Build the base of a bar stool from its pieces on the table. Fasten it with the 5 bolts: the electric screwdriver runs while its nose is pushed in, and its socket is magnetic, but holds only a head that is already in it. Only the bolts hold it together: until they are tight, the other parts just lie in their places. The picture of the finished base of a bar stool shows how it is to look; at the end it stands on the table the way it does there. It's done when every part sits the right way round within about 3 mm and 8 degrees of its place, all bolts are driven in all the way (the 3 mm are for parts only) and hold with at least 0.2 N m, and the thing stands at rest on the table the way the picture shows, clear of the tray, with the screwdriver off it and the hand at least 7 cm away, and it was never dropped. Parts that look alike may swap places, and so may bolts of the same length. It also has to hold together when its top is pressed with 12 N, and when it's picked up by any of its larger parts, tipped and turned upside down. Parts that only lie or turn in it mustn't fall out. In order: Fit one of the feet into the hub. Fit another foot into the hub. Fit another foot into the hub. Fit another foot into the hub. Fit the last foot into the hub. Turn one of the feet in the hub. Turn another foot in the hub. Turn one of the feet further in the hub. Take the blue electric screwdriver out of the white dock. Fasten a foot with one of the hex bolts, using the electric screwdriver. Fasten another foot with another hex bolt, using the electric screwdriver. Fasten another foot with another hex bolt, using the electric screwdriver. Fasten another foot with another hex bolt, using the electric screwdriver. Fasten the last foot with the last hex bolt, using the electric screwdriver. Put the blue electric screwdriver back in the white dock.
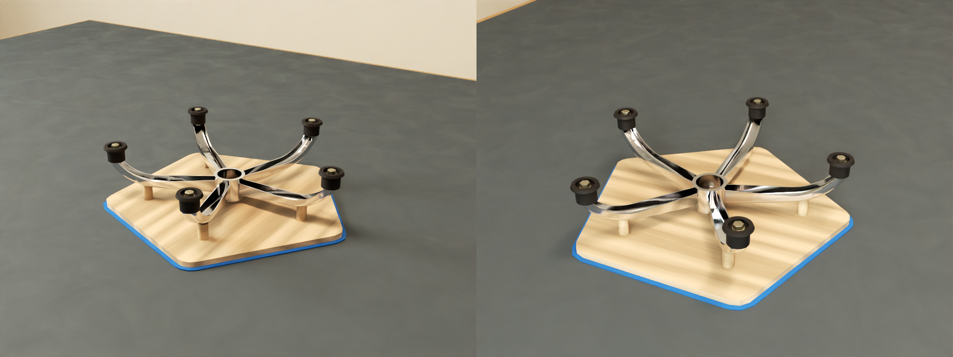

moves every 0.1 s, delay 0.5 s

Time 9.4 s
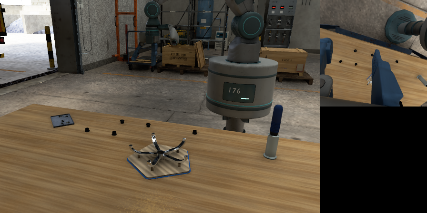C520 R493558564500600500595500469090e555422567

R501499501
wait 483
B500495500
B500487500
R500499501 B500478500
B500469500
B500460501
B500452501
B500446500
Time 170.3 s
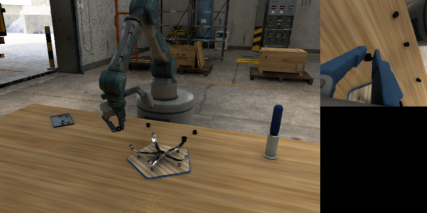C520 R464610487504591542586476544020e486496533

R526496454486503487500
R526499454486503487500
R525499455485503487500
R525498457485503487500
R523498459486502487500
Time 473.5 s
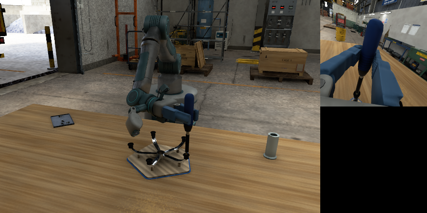C520 R527575431567499426426500433028e499511548

R500498501
R500501501
R500504501
R500505501
R500504501
R500506501
hold
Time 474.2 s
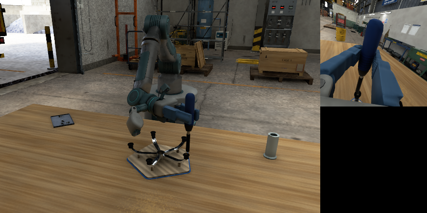C520 R528575431567499426426500433028e499511548

hold
hold
R500505503
R499505503
R500505503
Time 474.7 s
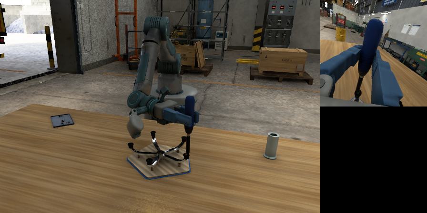C520 R528577431567498426426500433028e499513547

hold
hold
R500505502
hold
hold
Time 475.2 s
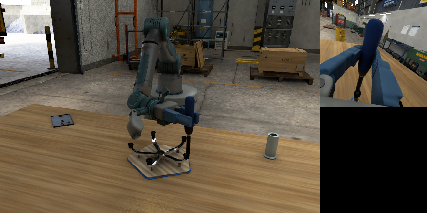C520 R528577431567498426426499433028e499513546

R500505503
hold
hold
R500504503
R501502503
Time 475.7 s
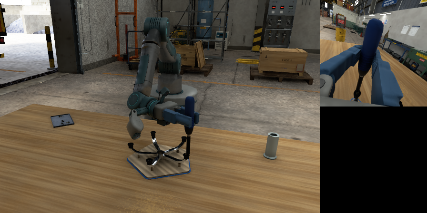C520 R528577431567498426426499433028e499514546

R501499504
R501496504
R500494504
R499493502
R498492501
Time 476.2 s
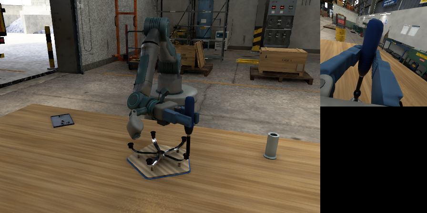C520 R528577431567498426426499433028e499513546

R498495500
R498497500
R498498500
R498498500
hold
